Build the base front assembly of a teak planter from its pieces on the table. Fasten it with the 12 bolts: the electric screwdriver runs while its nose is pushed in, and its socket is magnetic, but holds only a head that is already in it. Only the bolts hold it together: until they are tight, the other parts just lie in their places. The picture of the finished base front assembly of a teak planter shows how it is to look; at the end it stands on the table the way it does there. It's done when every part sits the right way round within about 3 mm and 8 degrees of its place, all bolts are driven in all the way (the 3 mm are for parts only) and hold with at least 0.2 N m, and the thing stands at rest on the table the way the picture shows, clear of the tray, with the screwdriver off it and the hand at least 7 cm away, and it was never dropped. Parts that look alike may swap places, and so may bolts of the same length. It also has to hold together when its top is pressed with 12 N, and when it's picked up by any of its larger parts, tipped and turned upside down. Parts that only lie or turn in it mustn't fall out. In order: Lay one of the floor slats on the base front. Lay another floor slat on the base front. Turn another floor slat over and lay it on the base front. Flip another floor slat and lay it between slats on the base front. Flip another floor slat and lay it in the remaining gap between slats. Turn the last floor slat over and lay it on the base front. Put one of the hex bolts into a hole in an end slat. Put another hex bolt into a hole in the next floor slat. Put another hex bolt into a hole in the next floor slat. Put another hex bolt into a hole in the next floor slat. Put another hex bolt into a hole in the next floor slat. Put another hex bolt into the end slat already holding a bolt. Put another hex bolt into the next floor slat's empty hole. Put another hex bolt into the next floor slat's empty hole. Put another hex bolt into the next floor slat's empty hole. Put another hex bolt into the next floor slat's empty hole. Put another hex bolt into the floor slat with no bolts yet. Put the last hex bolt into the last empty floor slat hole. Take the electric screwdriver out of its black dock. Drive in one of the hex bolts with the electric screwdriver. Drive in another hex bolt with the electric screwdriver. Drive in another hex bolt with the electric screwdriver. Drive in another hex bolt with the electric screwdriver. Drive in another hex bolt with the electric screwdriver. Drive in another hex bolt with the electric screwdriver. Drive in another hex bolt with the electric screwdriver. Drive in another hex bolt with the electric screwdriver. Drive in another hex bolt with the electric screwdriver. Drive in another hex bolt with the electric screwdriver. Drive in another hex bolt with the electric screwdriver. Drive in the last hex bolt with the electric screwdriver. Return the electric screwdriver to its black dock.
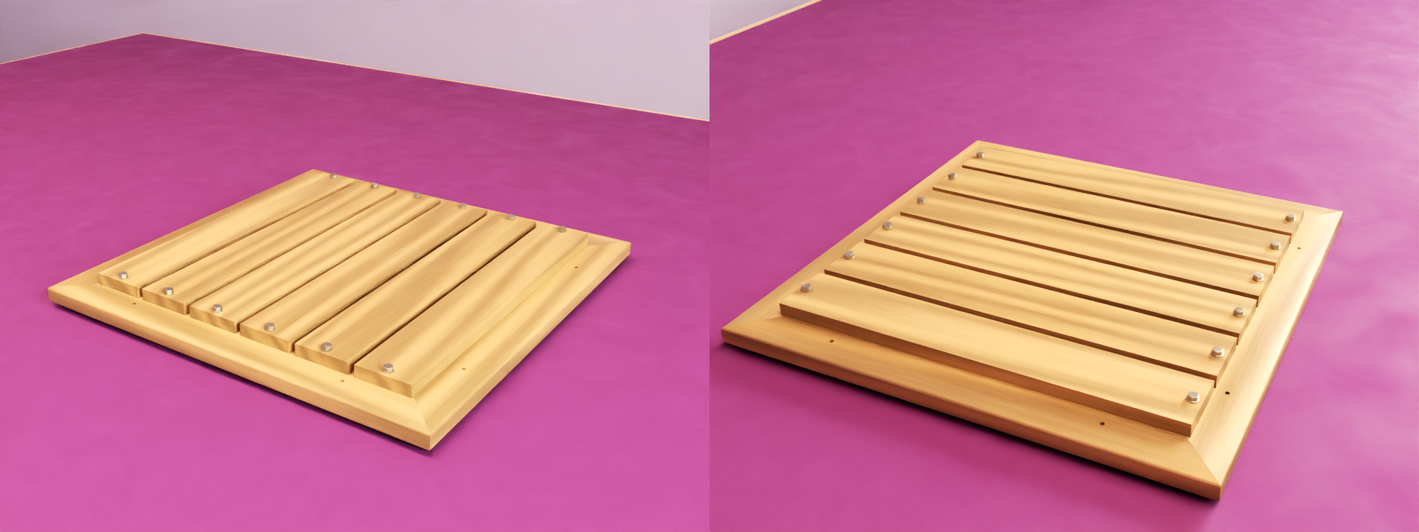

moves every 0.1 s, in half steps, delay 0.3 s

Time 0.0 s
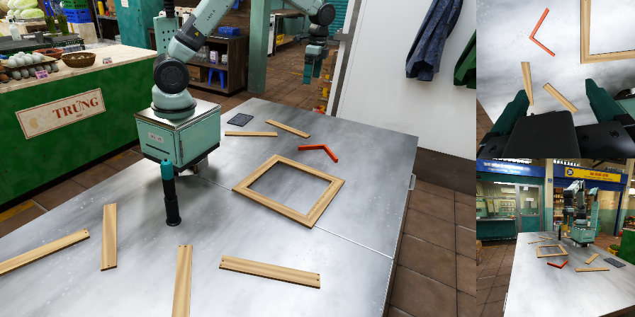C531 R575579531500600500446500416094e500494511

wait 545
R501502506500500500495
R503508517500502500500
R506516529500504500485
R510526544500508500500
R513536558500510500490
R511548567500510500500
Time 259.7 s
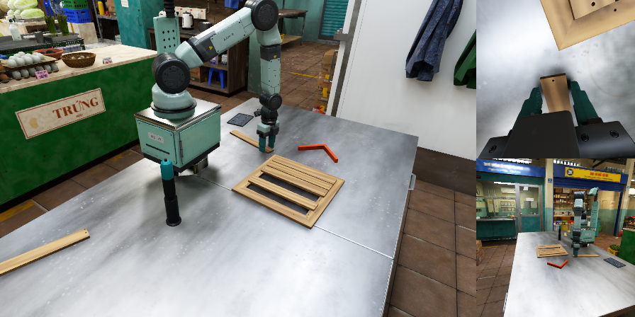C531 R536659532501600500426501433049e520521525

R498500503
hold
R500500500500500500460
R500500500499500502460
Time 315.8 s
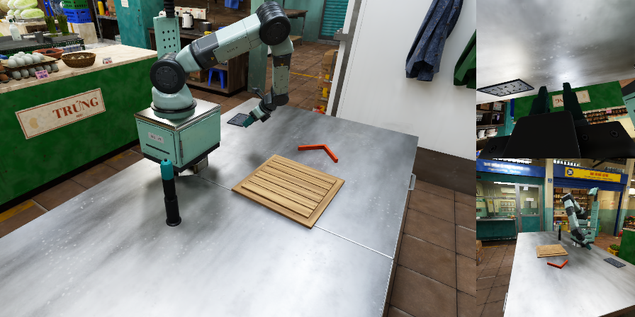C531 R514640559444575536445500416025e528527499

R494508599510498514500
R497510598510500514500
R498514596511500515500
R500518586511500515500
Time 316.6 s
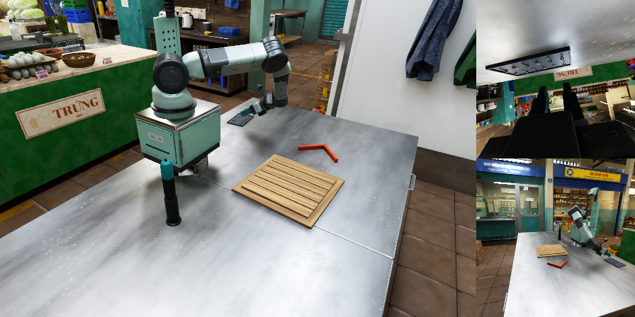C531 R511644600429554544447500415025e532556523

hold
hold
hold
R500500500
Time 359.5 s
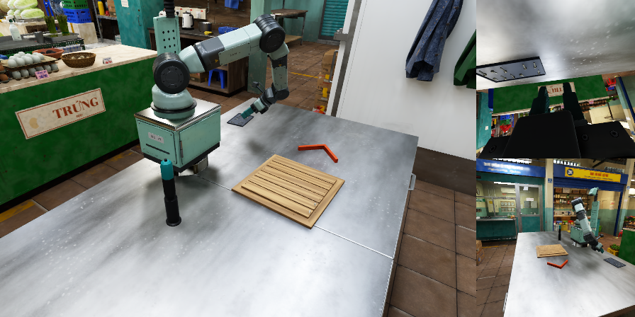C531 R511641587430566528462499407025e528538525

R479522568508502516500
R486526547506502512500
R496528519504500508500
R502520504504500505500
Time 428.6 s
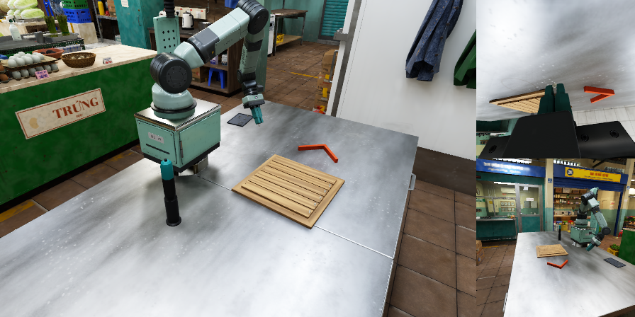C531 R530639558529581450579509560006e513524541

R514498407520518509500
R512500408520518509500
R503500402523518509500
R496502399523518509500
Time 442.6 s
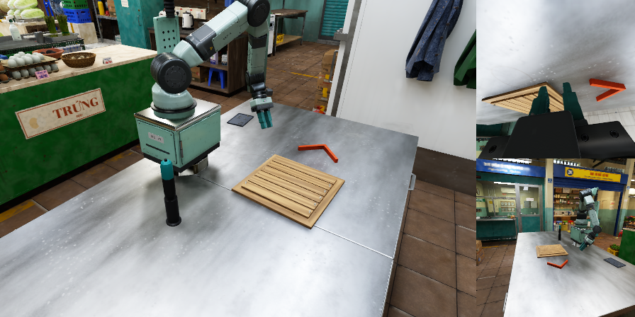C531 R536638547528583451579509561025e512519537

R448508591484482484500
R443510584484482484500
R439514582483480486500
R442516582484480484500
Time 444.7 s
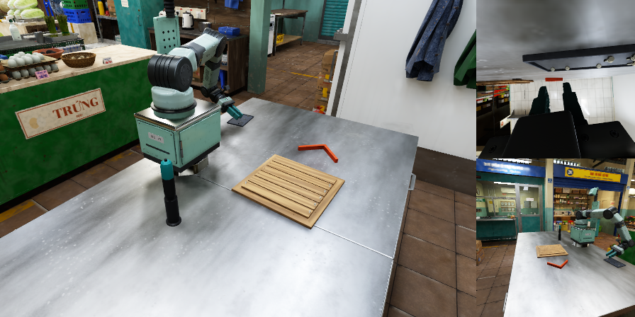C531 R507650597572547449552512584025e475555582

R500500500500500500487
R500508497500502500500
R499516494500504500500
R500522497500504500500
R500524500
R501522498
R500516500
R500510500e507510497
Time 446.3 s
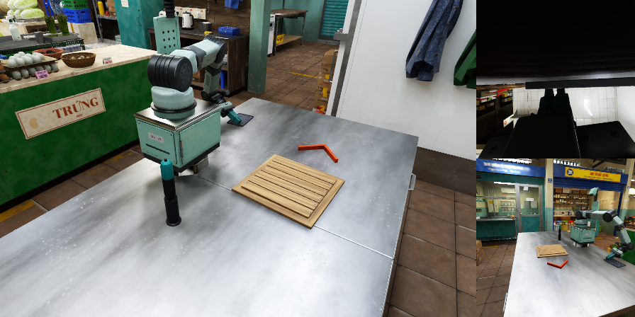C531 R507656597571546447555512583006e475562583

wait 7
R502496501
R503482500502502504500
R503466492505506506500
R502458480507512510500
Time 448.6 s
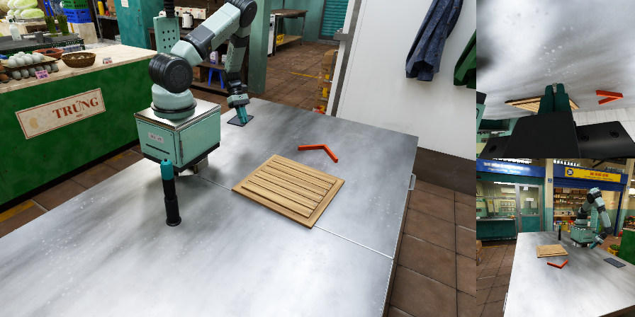C531 R512639556527582450580510560006e503520551

R506498406525522513500
R507496407525522510500
R506496409525522510500
R505498410525522510500
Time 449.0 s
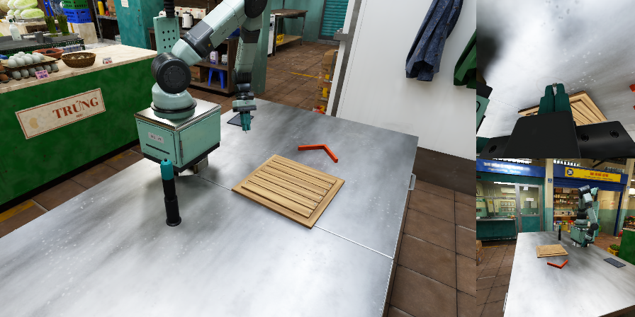C531 R514639535510592463588510547006e510510529

R504500412526522509500
R502500411525522506500
R503500409525522506500
R503502409525520506500
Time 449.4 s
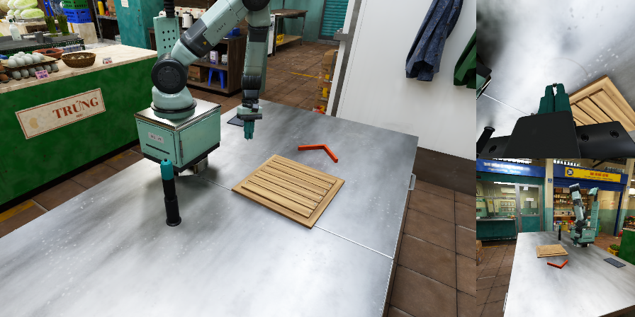C531 R515638514498598481594509533006e512503506

R503504409525520503500e467512349
R504506407525522503500e452522346
R504510407526522501500e436534342
R499512408527520500500
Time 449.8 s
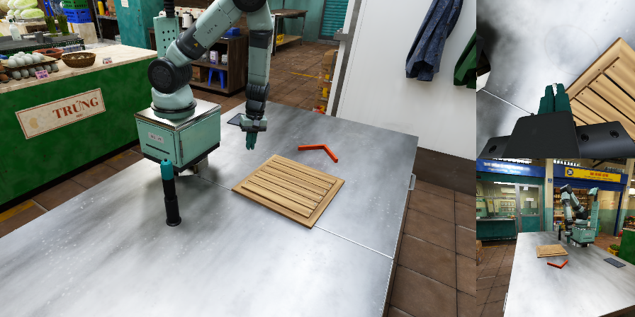C531 R516638497492600499598508521006e508502478

R497514414526520501500
R501516432522518501500
R504518453518514498500
R503520475511508498500
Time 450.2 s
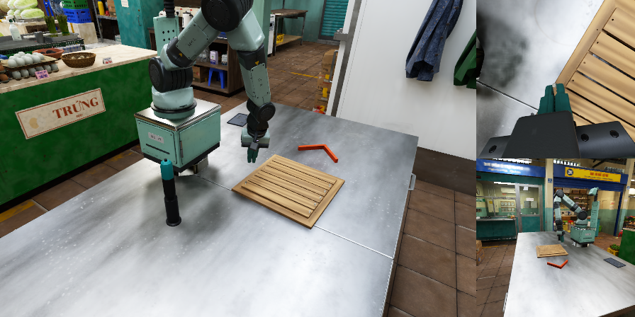C531 R516640475493597522600507504006e495509443

R501518488506506499500
R500510497503504500500
hold
hold
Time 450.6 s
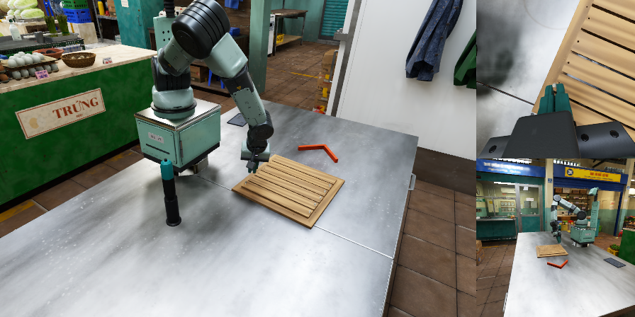C531 R517644466496594534600506496006e481521424

hold
hold
hold
hold
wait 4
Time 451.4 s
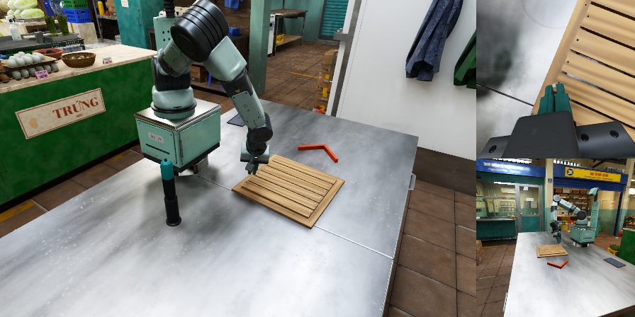C531 R517645466496593535600506495006e480522423

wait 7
R502506497500500503500
R505512496503498507500
R504518498503498507500
R503520500500500503500
R501518498
R500516500
R500510500
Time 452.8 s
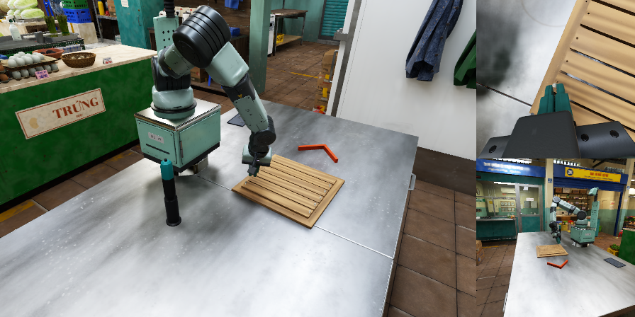C531 R517647465493593537599510496006e482526421

R500506500
hold
R500502500
R500502500
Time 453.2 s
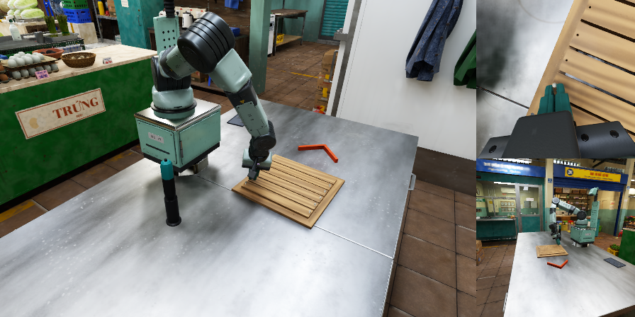C531 R517651465492593536599510495006e483528421

R500504500
hold
R500502500
R500502500
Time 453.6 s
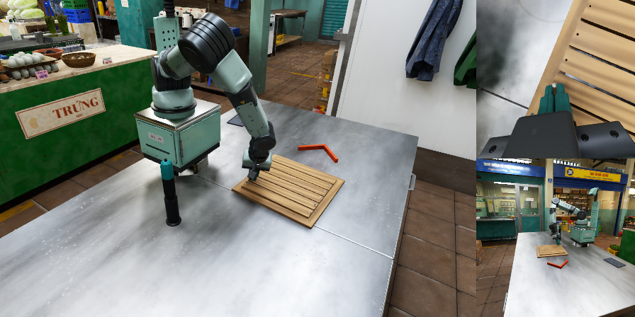C531 R517651465493593536599510495006e484529421

R500504500
hold
R500502500
R500502500
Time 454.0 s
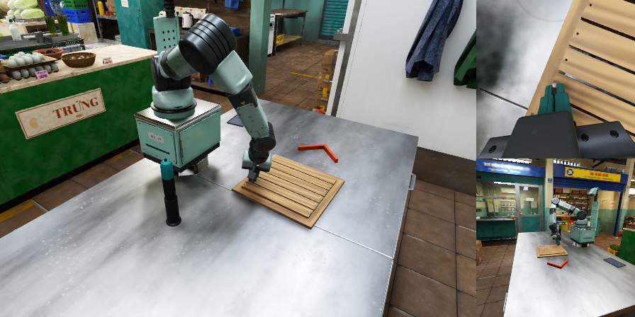C531 R517652465493593536599510495006e484529421

hold
hold
hold
Re512490511
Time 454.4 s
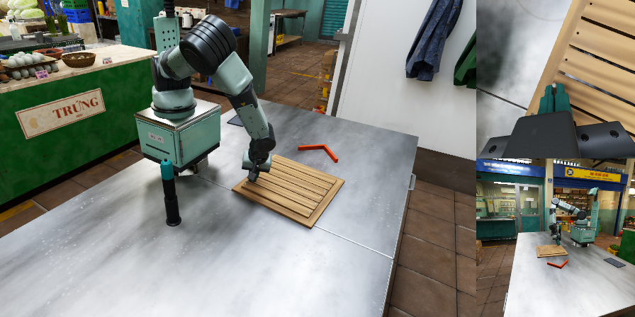C531 R517653465493593536599510495006e484529421

hold
hold
hold
hold
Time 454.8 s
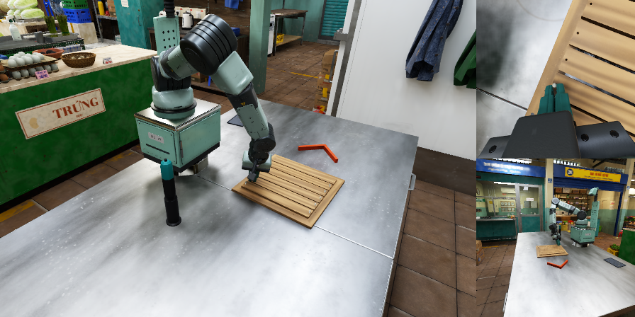C531 R517653465493593536599510495006e485529422

hold
hold
hold
hold
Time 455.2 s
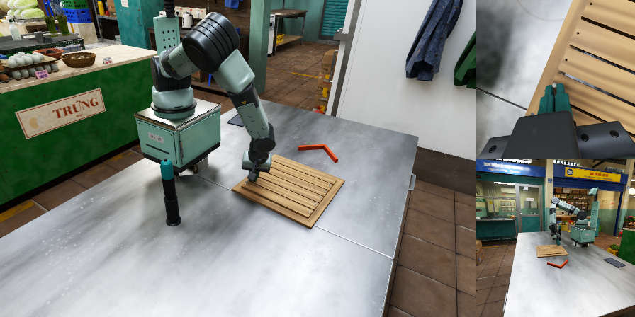C531 R517653465493593536599510495006e486528422

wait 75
R500498500500500500515
R500498500500500500505
hold
hold
hold
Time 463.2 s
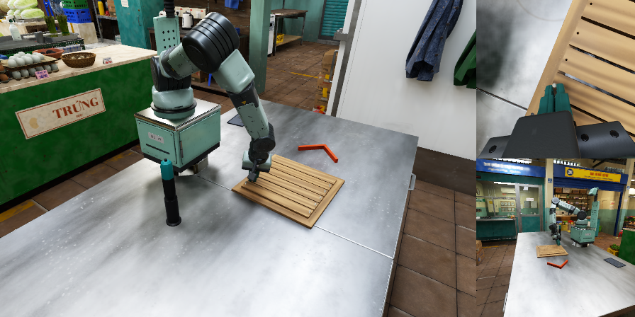C531 R517653465493593536599510495011e486528422

hold
R500498500
R500492500
R500484500497498500500
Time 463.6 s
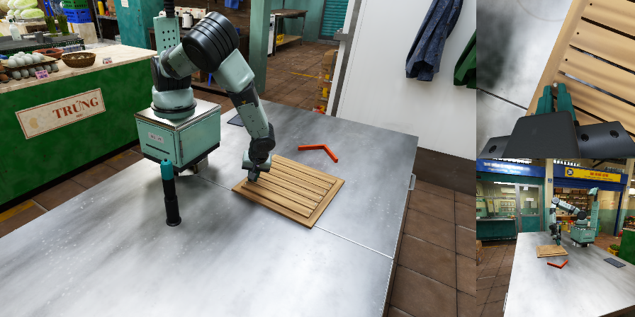C531 R517652465493593536599510495011e486528422

R500474500496496499500
R500468510493492500505
R499468526486488500500
R498470548481482499506
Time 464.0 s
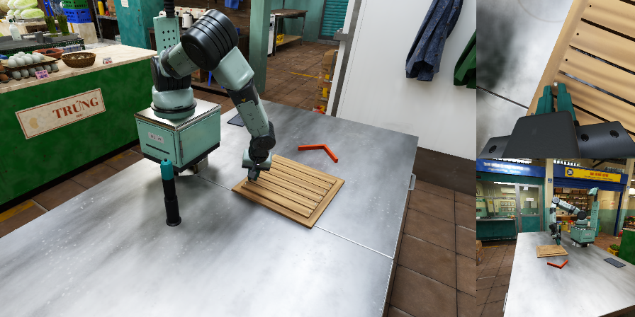C531 R517651465492593535599510496011e485526423

R497474567477480498500
R496480578475478497504e581436646
R498482589473476496500e571448659
R498484592473476493503e555462657
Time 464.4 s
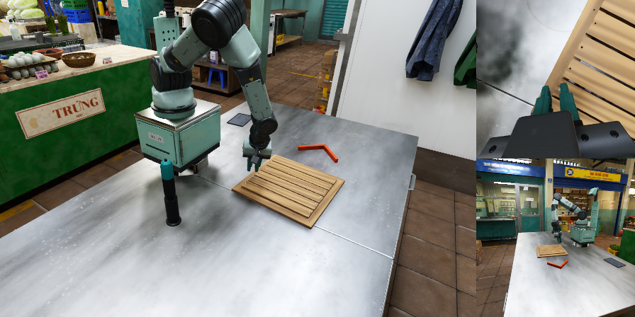C531 R517645469491596527600509502017e492515435

R496488593473476493500e540474654
R496492593474478491500
R500494593474478491500
R500498593475476490500
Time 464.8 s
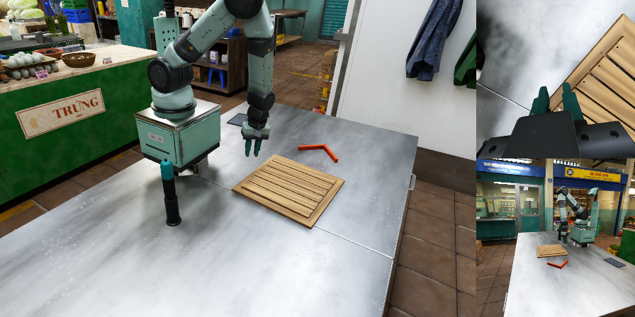C531 R516640489491600504598508520024e507503468

R499504595476478488500
R496506603476476488504
R493504603476476488500
R493504603476478485500
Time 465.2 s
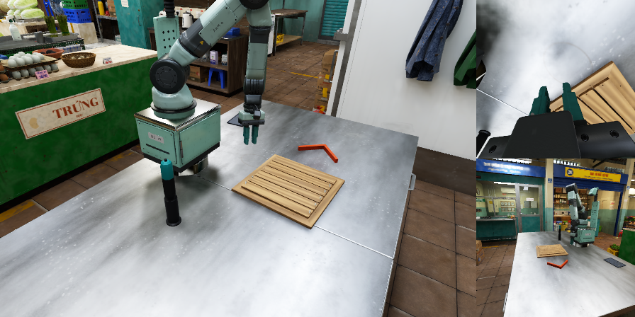C531 R516638509499599484593506535024e511502500

R494502599479478485497
R494500599479478485500
R492500597480478483500
R491500596479476481500
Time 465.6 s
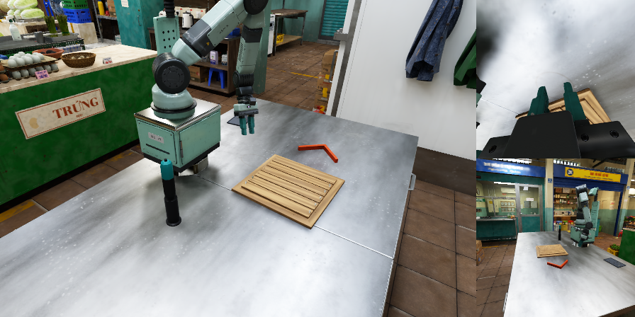C531 R515639532514593467586505550028e510508525

R493502596479476481500
R495506600482478480500
R498510599482478480500
R497514601483476478500e454568578
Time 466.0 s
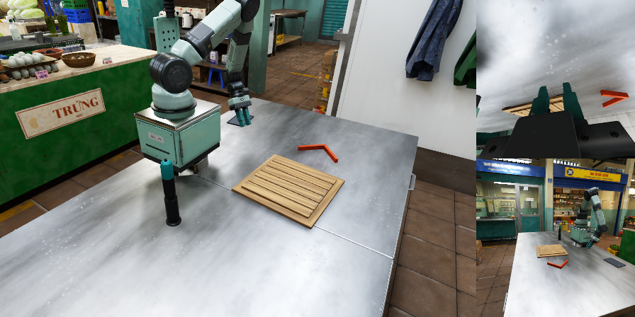C531 R513639553532584457577504564025e504516546

R495514600485476477500
R493514596485478477500
R490516591485478477500
R490518583489478477500
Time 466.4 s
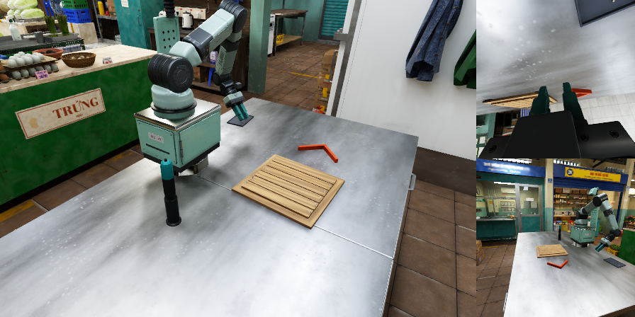C531 R512641576552572453565503576025e494529564

R494522567492480480500
R496526547493484483500
R501528523495490489500
R503524510497494493500
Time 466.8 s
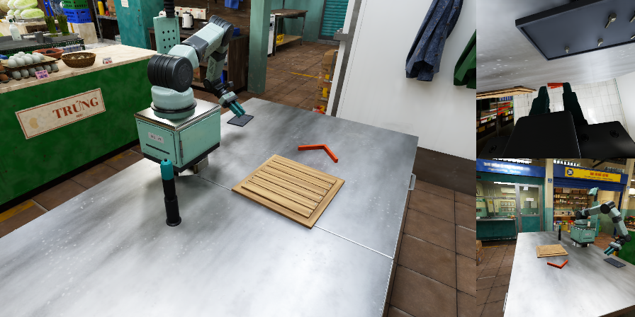C531 R510645596570556456553501585025e481544578

hold
hold
hold
hold
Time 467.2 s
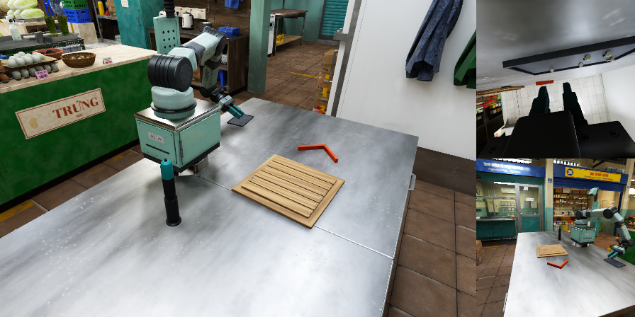C531 R509650602578547460546501589025e474555582

hold
hold
hold
hold
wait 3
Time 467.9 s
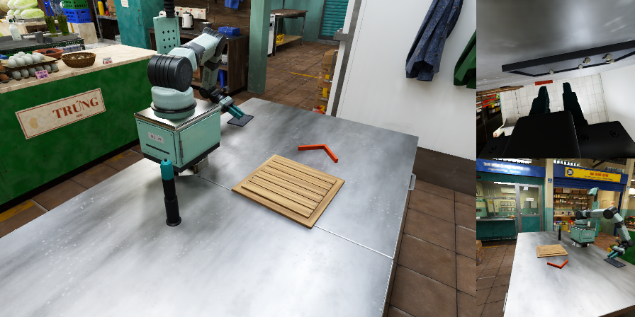C531 R509651602579547460545500589025e474555582

hold
R500504500500500500487
R501512498500504500500
R502518497500506500500
R502520497
R501520498
R500516500
R500510500
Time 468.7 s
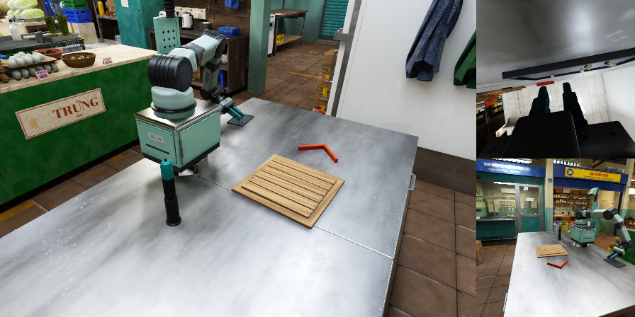C531 R510653602578547458547500588025e474558583

hold
hold
R500500500502500501488
hold
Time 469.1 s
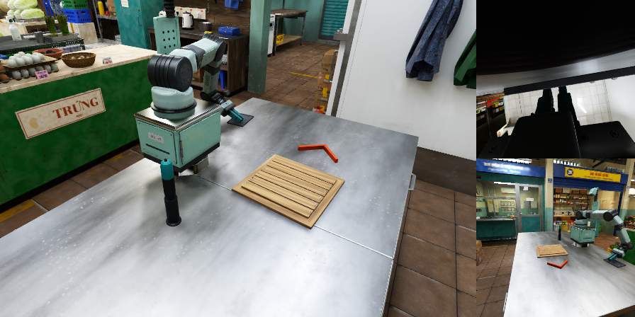C531 R510656602578547458548500588012e474561583

hold
hold
hold
hold
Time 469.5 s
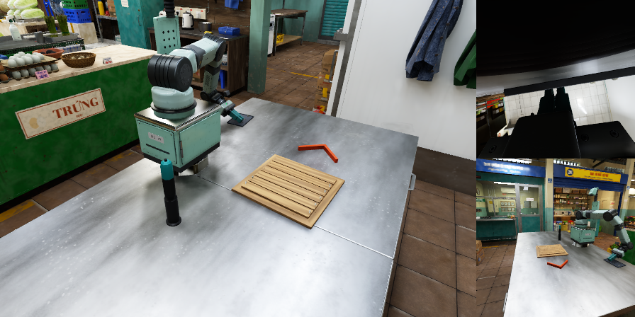C531 R510656602577548458547500588006e474560583

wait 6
R500498500
R500486500500502503500
R500472497502506504500
R503458482506510509500
R507450466508512516500
R509456443512516521500
R507470424515522523500e567418444
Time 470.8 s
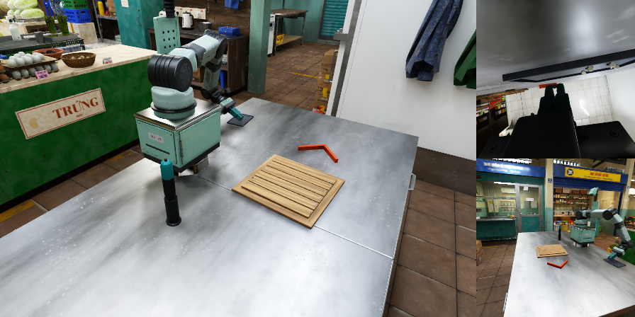C531 R509652601575550457550500587006e475557582

R509476411518524523500
R511478405518522523500
R509482404518522523500
R512484403520522524500
